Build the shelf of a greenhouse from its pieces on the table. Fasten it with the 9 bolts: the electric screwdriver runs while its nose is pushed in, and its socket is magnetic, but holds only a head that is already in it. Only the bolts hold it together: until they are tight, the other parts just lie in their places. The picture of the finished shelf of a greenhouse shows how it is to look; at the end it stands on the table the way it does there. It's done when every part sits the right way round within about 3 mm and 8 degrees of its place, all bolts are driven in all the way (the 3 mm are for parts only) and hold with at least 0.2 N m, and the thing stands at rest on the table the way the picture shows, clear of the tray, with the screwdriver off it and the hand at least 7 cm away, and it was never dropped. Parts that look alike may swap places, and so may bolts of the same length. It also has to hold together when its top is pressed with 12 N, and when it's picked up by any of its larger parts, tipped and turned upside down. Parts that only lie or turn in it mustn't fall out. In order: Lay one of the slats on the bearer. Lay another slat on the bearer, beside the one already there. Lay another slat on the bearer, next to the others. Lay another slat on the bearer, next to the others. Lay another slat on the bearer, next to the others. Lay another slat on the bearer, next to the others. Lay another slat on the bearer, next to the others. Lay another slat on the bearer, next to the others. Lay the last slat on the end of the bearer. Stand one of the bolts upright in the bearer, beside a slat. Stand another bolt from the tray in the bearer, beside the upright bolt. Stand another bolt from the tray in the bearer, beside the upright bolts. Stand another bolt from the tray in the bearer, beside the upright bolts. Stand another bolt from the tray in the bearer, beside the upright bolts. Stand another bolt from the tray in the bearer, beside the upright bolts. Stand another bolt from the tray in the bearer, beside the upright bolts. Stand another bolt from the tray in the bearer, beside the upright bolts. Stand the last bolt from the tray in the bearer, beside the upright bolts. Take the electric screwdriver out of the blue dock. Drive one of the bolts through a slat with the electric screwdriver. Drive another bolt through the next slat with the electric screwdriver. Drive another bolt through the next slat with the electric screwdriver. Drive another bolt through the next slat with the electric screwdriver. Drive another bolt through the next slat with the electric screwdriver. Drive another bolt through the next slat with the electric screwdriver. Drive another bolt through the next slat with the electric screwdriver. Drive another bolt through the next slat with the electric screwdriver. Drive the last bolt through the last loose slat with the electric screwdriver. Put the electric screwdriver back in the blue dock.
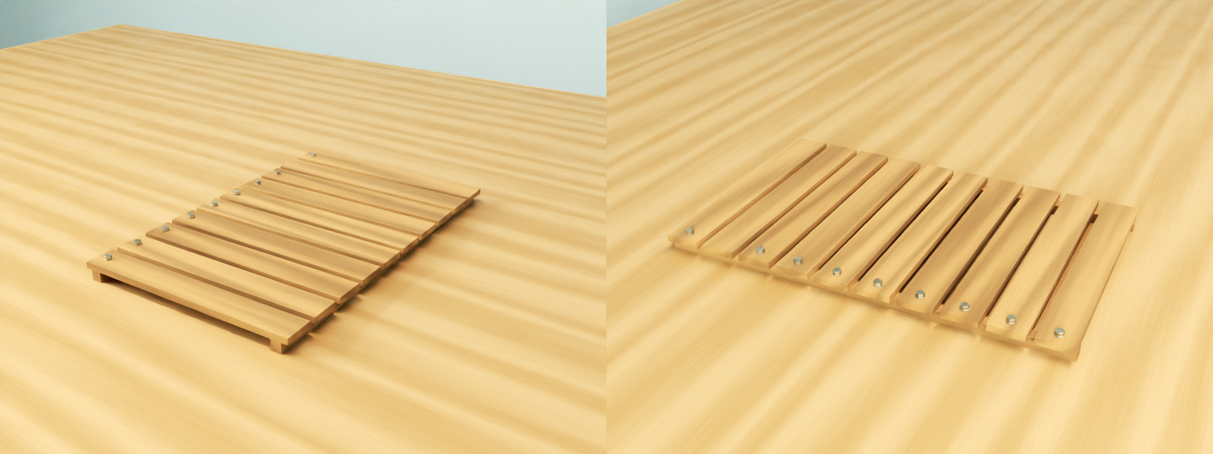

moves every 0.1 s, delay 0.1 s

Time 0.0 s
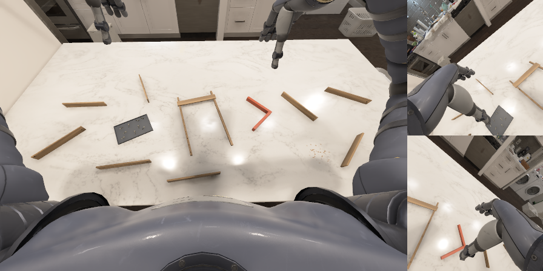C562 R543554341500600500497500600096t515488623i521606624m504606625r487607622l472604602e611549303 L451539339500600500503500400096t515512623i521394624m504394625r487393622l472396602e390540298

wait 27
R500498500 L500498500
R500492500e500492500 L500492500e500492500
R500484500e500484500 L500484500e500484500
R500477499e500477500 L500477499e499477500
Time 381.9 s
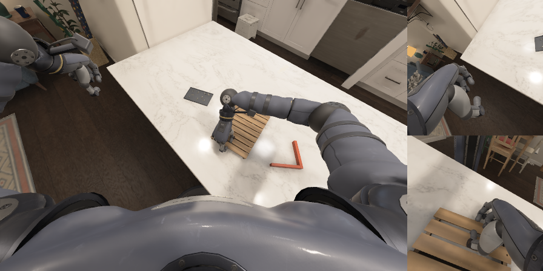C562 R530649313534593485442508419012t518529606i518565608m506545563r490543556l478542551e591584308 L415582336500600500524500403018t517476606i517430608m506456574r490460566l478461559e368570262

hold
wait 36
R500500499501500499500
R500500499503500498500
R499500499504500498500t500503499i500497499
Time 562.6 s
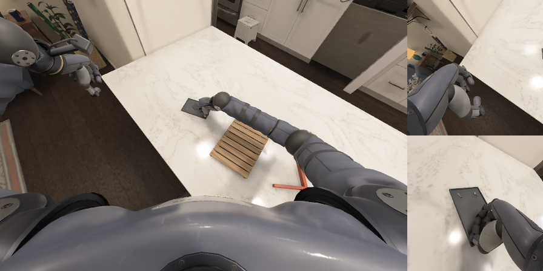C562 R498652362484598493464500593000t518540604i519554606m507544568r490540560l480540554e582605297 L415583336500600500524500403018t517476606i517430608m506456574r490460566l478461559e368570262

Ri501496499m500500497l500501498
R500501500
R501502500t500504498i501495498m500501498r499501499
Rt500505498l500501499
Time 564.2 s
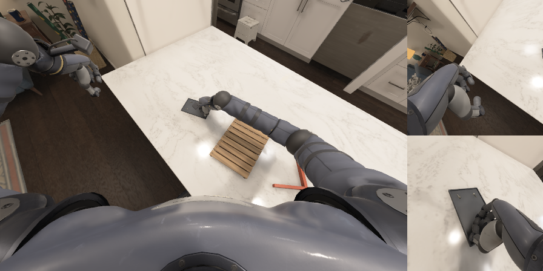C562 R498650362484598493464500593000t518541605i519554607m507545563r490543556l478542551e582605297 L415583336500600500524500403018t517476606i517430608m506456574r490460566l478461559e368570262

R499486500
hold
hold
R500500500
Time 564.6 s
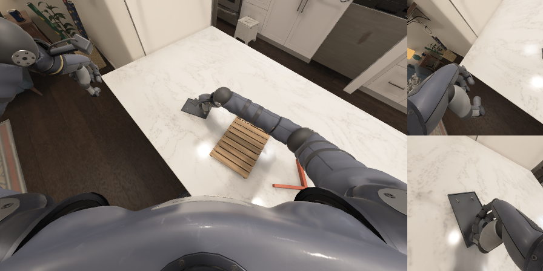C562 R498646362484598494464500593000t518541605i519554607m507545563r490543556l478542551e583604298 L415583336500600500524500403018t517476606i517430608m506456574r490460566l478461559e368570262

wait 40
Rt502505497
hold
hold
Rt501505497
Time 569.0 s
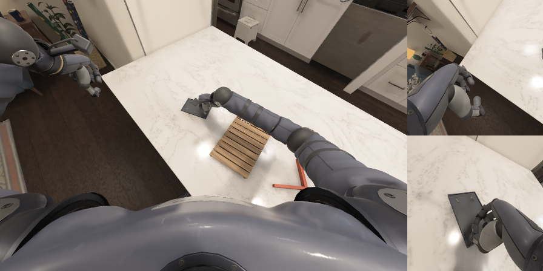C562 R498646362484598493464500593000t518541605i519554607m507545563r490543556l478542551e583604298 L415583336500600500524500403018t517476606i517430608m506456574r490460566l478461559e368570262

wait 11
R500498500
R501495500
R503491502501498499500
R507489503501494498500t500505497
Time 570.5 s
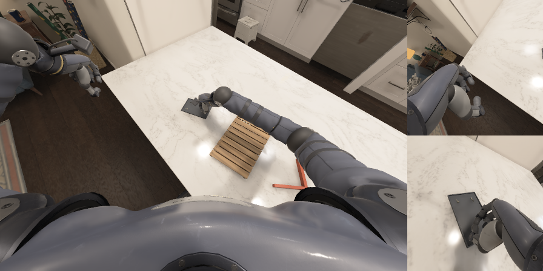C562 R498645362484598494464500593000t519541605i519554607m507545563r490543556l478542551e583603298 L415583336500600500524500403018t517476606i517430608m506456574r490460566l478461559e368570262

R513489505502489497500
R519491508503482495500
R525494511504476493500
R530497514505472493500
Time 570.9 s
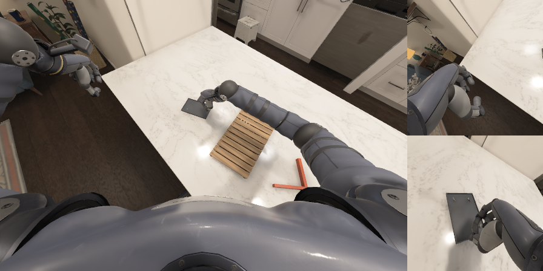C562 R503641364490599494450500586000t519541605i519554607m507545563r490543556l478542551e587598300 L415583336500600500524500403018t517476606i517430608m506456574r490460566l478461559e369570262

R534500513506470493500
R536500511507469494500
R534499506508470495500
R532500500509471496500
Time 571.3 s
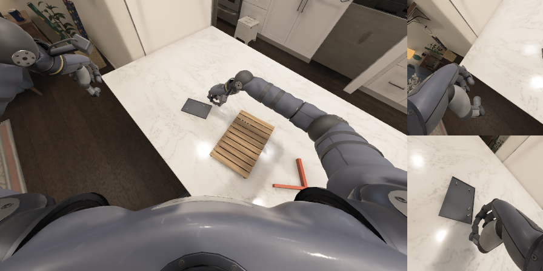C562 R517640369501600501418500558000t519541605i519554607m507545563r490543556l478542551e595590302 L415583336500600500524500403018t517476606i517430608m506456574r490460566l478461559e368570262

R530500492509471496500
R529500483509470497500
R529500477510468499500
R530501473510468500500
